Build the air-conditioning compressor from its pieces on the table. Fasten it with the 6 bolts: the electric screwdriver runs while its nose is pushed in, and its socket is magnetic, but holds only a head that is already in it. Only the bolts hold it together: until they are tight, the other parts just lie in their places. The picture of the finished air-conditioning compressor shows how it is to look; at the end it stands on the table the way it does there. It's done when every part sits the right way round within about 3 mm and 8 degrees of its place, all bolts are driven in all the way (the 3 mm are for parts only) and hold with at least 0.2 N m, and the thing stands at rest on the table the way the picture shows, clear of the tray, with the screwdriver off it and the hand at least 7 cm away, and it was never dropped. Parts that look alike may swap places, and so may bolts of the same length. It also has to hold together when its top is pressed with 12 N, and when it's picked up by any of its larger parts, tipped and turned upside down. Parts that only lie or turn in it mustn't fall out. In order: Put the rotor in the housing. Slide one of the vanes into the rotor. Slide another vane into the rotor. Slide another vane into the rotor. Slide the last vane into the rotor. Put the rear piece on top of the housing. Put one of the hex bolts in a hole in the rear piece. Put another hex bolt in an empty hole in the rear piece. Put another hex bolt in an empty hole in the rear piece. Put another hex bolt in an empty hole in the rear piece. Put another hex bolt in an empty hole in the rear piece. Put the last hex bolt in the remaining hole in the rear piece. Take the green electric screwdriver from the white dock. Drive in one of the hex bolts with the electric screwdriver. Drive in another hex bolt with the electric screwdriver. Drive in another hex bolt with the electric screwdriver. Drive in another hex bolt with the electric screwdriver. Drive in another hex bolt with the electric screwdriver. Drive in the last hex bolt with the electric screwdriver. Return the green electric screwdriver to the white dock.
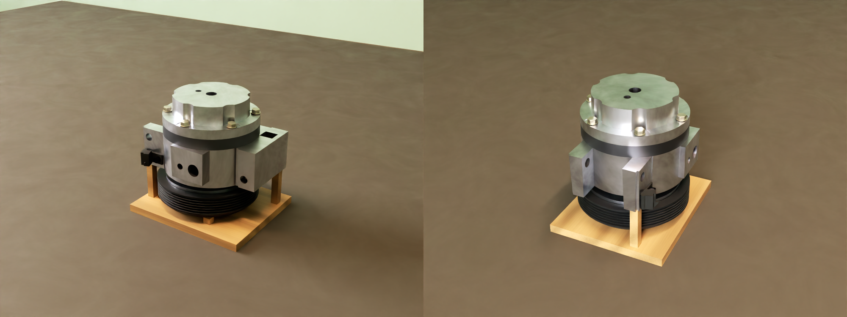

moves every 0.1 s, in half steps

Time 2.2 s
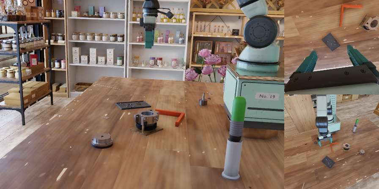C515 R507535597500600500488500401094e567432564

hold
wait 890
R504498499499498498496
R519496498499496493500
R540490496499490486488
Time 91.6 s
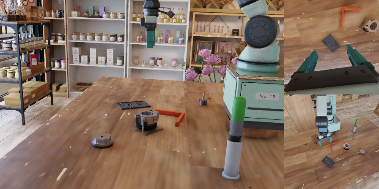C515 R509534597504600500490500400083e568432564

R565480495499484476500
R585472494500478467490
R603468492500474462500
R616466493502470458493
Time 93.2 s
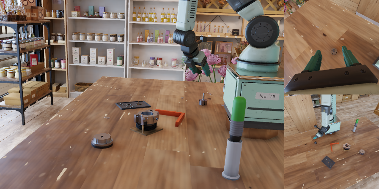C515 R572568608547573549572499431064e553442564

R520608515505482496500
R514602514503484498500
R513590513503488498500
R514576512502490499500
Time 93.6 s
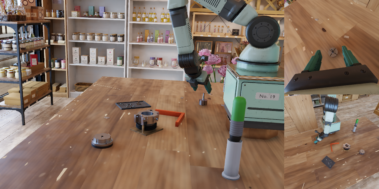C515 R575588611544571555579499439064e534465567

R513558510
R509540508
R502518503501500502500
hold
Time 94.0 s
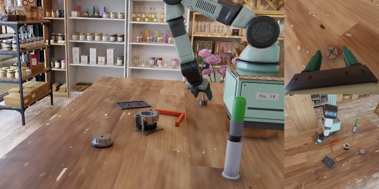C515 R577595613543571556580500440064e529475571

R500500500
hold
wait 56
R502506503500500500497
R505514509500500500507
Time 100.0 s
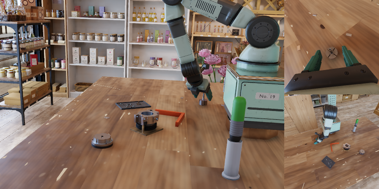C515 R577596613543571556580500440064e529476571

R506522511500500500490
R505526509
R501524504500500500491
R501518502
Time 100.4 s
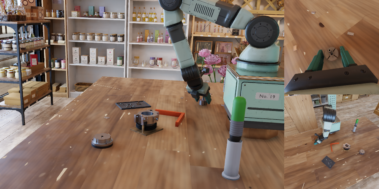C515 R578601615543571556580500440052e528481574

R498512501
R497508500
R499506498
hold
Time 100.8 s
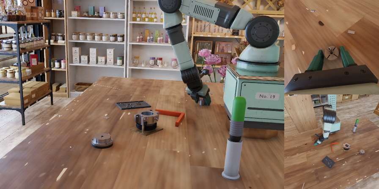C515 R577602615543571556580500440052e528483575

hold
R500500500500500500460
R500500500500500500460
R500500500500500500460
R500500500500500500460
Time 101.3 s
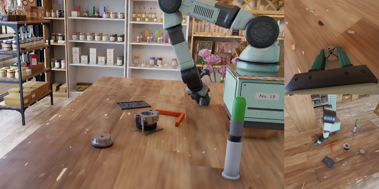C515 R578602615543571556580500440039e528483575

R500500500500500500490
R500500500500500500490
R500500500500500500490
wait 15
R500496500
R500482500
R496466498497500502500
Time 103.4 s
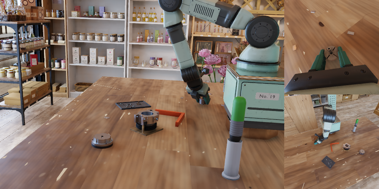C515 R577600615543571556580500440039e528482574

R476456483489500509500
R454456465478500517500
R432466452466500524500
R420476446456500532500
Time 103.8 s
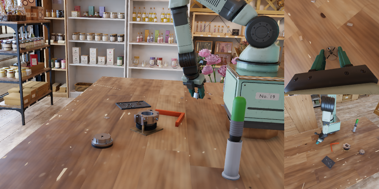C515 R567592607532586541580499440039e536464572

R421490455454500536500
R426500467453500537500
R434508478450500537500
R442512485450500537500
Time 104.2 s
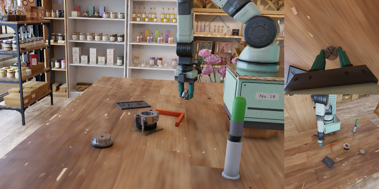C515 R552593600507599508580499440039e547454579

R449512487453500537500e564508597
R452510487453500537500
R450508488453500537500
R447508488451500538500
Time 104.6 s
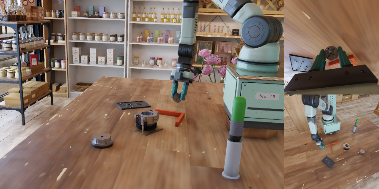C515 R541595597481595474580500440039e557458596

R448508485451500538500
R453506486454500536500
R460510488458500531500
R471516492467500523500
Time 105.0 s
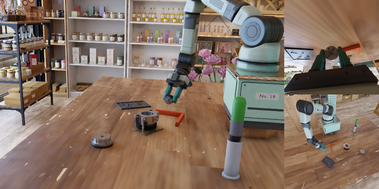C515 R532597594461575447580500440039e563471610

R482524496481500515500
R490526500
R496518501
hold
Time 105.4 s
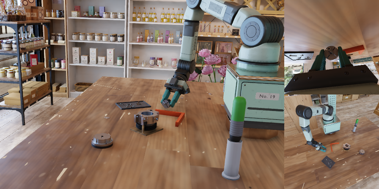C515 R530601594457570443580500440039e563479615

hold
hold
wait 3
R500502500
R500504500e508506507
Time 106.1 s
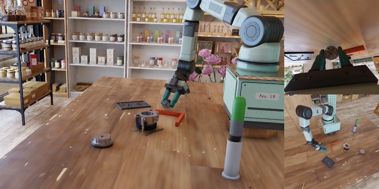C515 R530602594458571443580500440039e563480615

R501504502
R501502502
R501504502
R501506502
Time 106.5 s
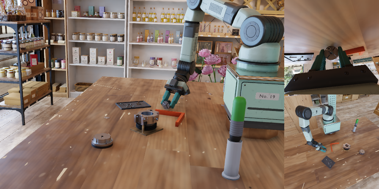C515 R530603594457571443580500440039e564481616

R501506502
R500500500
hold
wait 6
R500500500500500500521
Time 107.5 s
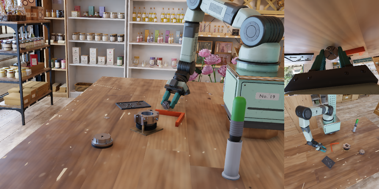C515 R530603594457571443580500440039e564481616

hold
hold
hold
hold
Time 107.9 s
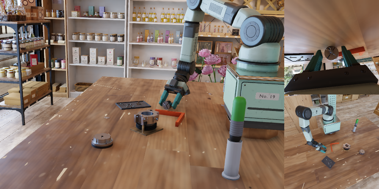C515 R530603594457571443580500440060e564481616

R500500500503500498500
R500500500509500493500
R498500497516502488500
R496500495520502484500
